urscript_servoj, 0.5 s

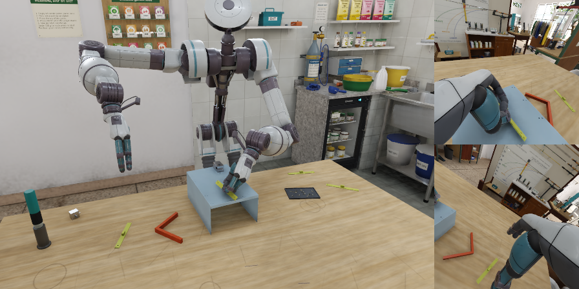R joints 38 99 -36 108 82 -39 20, 581 -605 309, 0 0 -100, 100 0 0, 119, tips 21 -13 152, 30 130 154, 6 130 155. L joints 49 8 -48 93 35 -60 50, 662 -246 150, -20 -59 -78, -96 26 4, 0, tips 24 -54 129, 27 -69 138, 9 -56 78. Torso joints 530. Base. Camera 1628 -609 752, -88 31 -37, 33 94 -1
servoj([0.6546, 1.7299, -0.6237, 1.8841, 1.4266, -0.6839, 0.3507]) # right
rq_move(0) # right
set_thumb([0.021, -0.013, 0.152]) # right
set_index([0.030, 0.130, 0.154]) # right
set_middle([0.006, 0.130, 0.155]) # right
servoj([0.8518, 0.1452, -0.8325, 1.6309, 0.6166, -1.0487, 0.8731]) # left
rq_move(255) # left
set_thumb([0.024, -0.054, 0.129]) # left
set_index([0.027, -0.069, 0.138]) # left
set_middle([0.009, -0.056, 0.078]) # left
set_torso([0.530])
set_base([0.000, 0.000, 0.0000])

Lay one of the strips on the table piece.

servoj([0.6543, 1.7290, -0.6236, 1.8834, 1.4264, -0.6842, 0.3490]) # right
servoj([0.8463, 0.1464, -0.8295, 1.6328, 0.6216, -1.0415, 0.8718]) # left
set_thumb([0.025, -0.055, 0.130]) # left
set_index([0.029, -0.059, 0.131]) # left
set_middle([0.009, -0.055, 0.079]) # left
